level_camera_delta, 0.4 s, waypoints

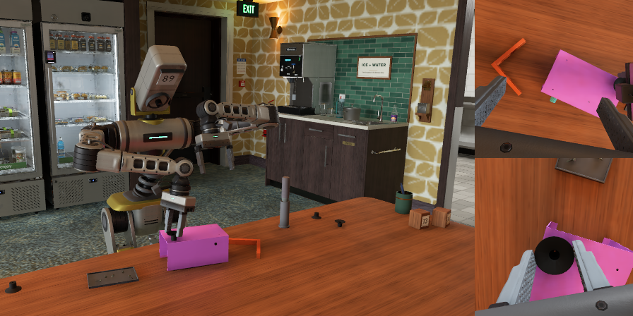R -196 516 1355, -13 98 -16, -78 0 63, 44. L -62 337 1492, 19 94 -28, -82 0 -57, 108. Base. Camera 1411, 0 20 98, 100 -2 0

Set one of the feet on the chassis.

R500501500500500500512
